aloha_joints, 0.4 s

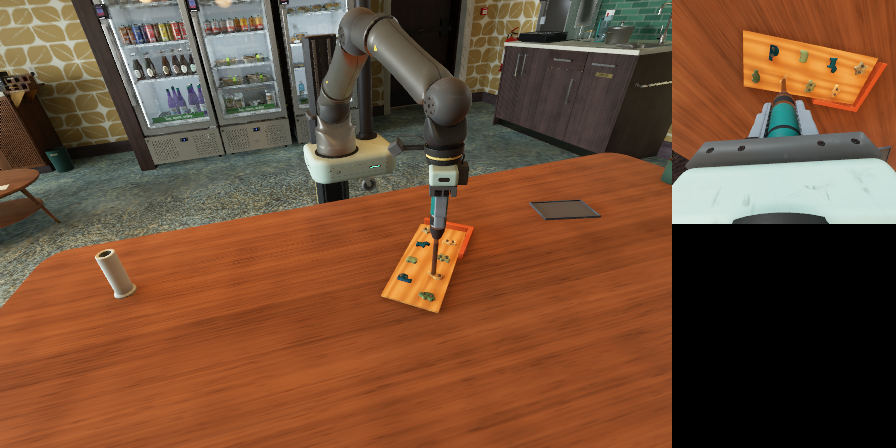R joints -2 48 7 65 -4 67 -56, 694 67 165, 1 2 -100, -90 44 -1, 33. Torso joints 472. Base. Camera 1218 -241 522, -84 15 -53, 22 97 -8
[-0.033, 0.834, 0.118, 1.131, -0.075, 1.163, -0.978, 0.30, 0.472, 0.000, 0.000, 0.000]

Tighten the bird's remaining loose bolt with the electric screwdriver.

[-0.031, 0.835, 0.119, 1.129, -0.073, 1.165, -0.979, 0.21, 0.472, 0.000, 0.000, 0.000]
